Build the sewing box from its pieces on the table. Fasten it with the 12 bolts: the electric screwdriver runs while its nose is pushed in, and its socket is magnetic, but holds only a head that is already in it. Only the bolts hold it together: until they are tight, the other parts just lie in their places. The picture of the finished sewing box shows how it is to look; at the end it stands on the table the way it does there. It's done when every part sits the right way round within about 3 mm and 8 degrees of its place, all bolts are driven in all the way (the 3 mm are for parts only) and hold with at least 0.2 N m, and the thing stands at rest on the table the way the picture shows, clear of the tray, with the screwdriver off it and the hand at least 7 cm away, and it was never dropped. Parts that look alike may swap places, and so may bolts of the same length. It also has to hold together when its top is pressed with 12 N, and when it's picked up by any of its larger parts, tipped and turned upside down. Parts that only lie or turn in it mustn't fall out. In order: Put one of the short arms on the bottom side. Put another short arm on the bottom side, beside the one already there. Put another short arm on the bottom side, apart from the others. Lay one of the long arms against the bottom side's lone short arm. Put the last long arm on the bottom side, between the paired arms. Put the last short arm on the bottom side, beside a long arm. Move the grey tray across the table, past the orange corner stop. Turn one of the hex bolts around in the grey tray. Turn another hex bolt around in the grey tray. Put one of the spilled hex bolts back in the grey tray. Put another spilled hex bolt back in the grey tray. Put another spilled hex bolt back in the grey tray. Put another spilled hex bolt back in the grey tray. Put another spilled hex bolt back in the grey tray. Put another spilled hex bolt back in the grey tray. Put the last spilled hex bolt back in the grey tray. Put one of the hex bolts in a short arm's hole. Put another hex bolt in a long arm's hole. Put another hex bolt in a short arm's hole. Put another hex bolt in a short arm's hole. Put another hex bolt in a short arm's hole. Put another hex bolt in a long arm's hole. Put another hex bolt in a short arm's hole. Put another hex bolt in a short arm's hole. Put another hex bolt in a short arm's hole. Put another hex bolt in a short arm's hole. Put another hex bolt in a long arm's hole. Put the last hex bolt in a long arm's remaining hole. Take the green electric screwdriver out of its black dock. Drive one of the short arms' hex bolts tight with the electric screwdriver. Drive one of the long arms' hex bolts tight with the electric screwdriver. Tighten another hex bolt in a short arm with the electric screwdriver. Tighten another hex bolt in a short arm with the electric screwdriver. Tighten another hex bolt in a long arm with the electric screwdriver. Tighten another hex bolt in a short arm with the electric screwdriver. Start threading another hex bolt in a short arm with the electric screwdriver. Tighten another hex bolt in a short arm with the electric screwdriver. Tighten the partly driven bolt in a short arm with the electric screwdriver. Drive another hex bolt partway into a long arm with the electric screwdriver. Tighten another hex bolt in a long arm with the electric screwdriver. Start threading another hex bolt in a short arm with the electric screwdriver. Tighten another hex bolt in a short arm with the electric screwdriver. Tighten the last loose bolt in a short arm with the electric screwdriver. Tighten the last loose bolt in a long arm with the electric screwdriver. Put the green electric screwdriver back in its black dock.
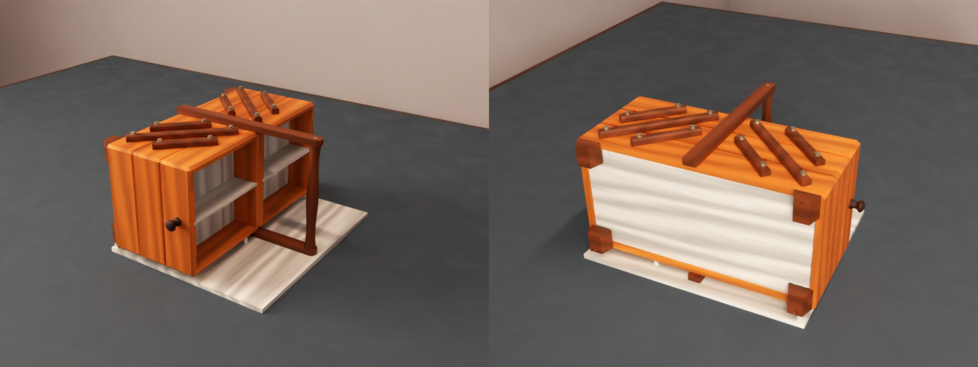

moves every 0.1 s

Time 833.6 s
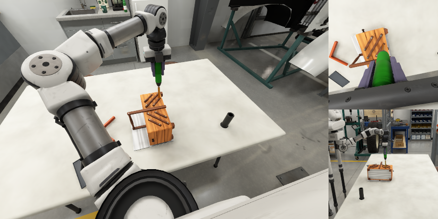C549 R494588385501600500597499526032e442541312 E484549

hold
R500503500
R500504500
R500504500
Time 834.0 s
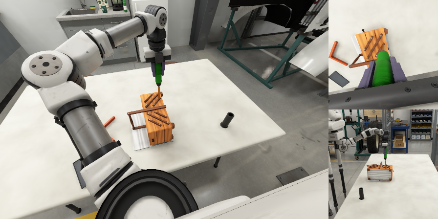C549 R494588385500600500597499526032e442541313 E484549

R499504500
R499505500
hold
R500505500
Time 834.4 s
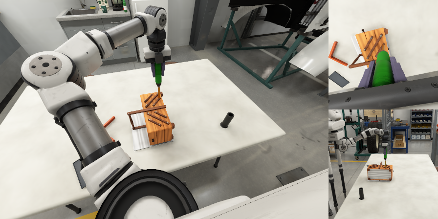C549 R494589385501600500597499526032e442542313 E484549

hold
hold
R499505501
hold
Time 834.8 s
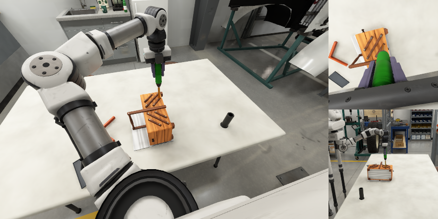C549 R494589386501600500597499526032e442542313 E484549

R500505500
R500505500
hold
R499506501
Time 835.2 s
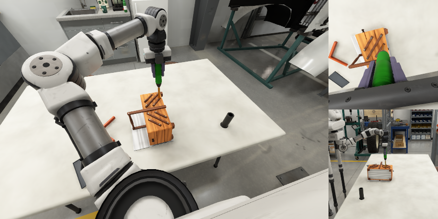C549 R494589385500600500597499526032e442542313 E484549

hold
hold
hold
hold
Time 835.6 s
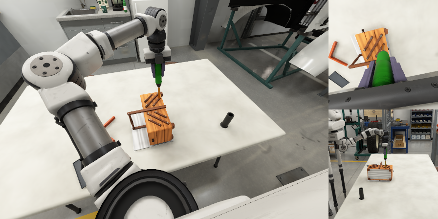C549 R494590386501600500597499526032e442542313 E484549

hold
R500506500
hold
hold
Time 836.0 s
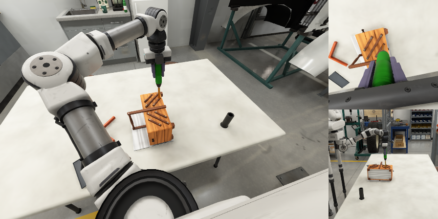C549 R494590385500600501597500526032e441542313 E484549

hold
hold
R499506501
hold
